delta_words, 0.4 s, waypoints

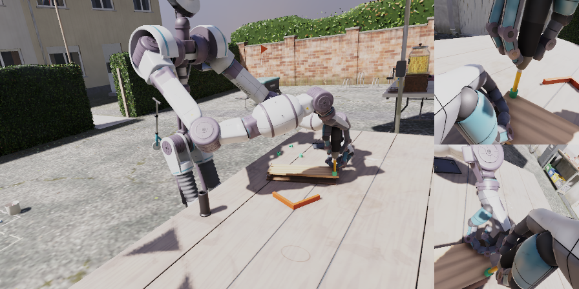R 444 439 1128, -7 100 -4, 92 8 38, 24, tips 23 36 152, 33 79 153, 8 82 153. L 459 549 1192, -59 77 -24, -38 0 93, 0, tips 24 -50 132, 28 -67 135, 9 -55 81. Base. Camera 1352, -3 31 95, 99 11 0

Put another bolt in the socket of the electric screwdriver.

R left 1 near 1 tipaway 0 close 15t501527491i498491497m500488496 L down 8 tipaway 0t500499500i500501499m500500500 B500500500
